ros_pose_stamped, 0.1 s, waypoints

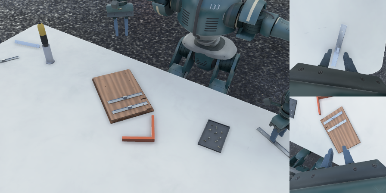R 386 -248 1037, 22 20 -95, 62 -79 -2, 30. L 373 489 802, 0 0 -100, -90 44 0, 38. Base. Camera 1269 422 1692, -62 -38 -68, -53 85 1
right_pose: {position: {x: 0.3856, y: -0.2485, z: 1.0365}, orientation: {x: -0.935, y: -0.321, z: -0.140, w: 0.057}}
right_gripper: {position: 0.0303}
left_pose: {position: {x: 0.3730, y: 0.4891, z: 0.8020}, orientation: {x: -0.528, y: 0.849, z: -0.001, w: 0.000}}
left_gripper: {position: 0.0378}
base: {forward: 0.0000, left: 0.0000, turn_left: 0.000}

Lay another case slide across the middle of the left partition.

right_pose: {position: {x: 0.3830, y: -0.2508, z: 1.0421}, orientation: {x: -0.932, y: -0.331, z: -0.140, w: 0.057}}
left_pose: {position: {x: 0.3728, y: 0.4894, z: 0.7945}, orientation: {x: -0.526, y: 0.850, z: 0.000, w: 0.002}}
base: {forward: -0.0002, left: 0.0002, turn_left: 0.000}
